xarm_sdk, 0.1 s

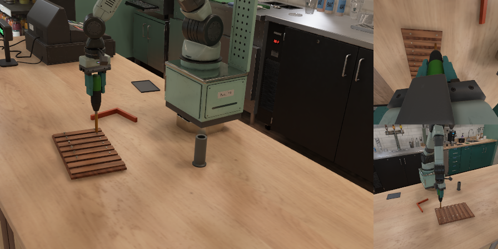R 414 -75 188, 0 -1 -100, -100 -8 0, 36. Camera 1018 1282 736, -54 -73 -41, -82 57 6
arm.set_servo_cartesian([413.5, -75.0, 187.6, -179.8, -0.5, -85.2])
arm.set_gripper_position(328)

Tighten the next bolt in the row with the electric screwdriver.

arm.set_servo_cartesian([412.5, -73.9, 185.6, -180.0, 0.0, -85.2])
arm.set_gripper_position(237)
